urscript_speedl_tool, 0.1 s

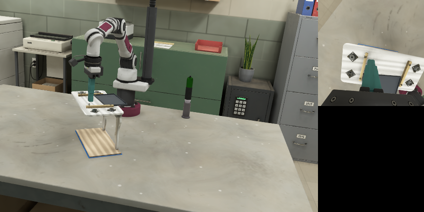R -238 444 1343, -3 100 2, -50 -3 87, 0. Camera 669, 3 32 95, 100 -9 0

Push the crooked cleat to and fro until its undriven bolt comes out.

speedl(in_tool([0.028, -0.097, -0.004, 0.00, -0.03, -0.22]), a=5)
rq_move(255)
